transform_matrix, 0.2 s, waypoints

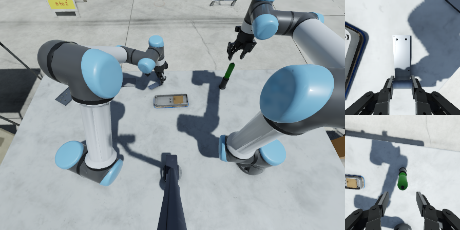R 553 -355 266, 0 1 -100, 13 -99 0, 58. L 592 67 49, 0 -1 -100, 87 50 0, 34. Camera -96 -1 845, 46 -1 -89, -2 -100 0
right matrix: 0.992 0.129 0.001 0.553 0.129 -0.992 0.005 -0.355 0.002 -0.005 -1.000 0.266; gripper: 0.058
left matrix: -0.501 0.866 0.003 0.592 0.866 0.501 -0.005 0.067 -0.006 0.000 -1.000 0.049; gripper: 0.034

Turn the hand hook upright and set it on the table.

right matrix: 0.992 0.129 0.002 0.553 0.129 -0.992 0.002 -0.354 0.002 -0.002 -1.000 0.266
left matrix: -0.502 0.865 0.004 0.592 0.865 0.502 -0.006 0.067 -0.008 0.000 -1.000 0.048; gripper: 0.025
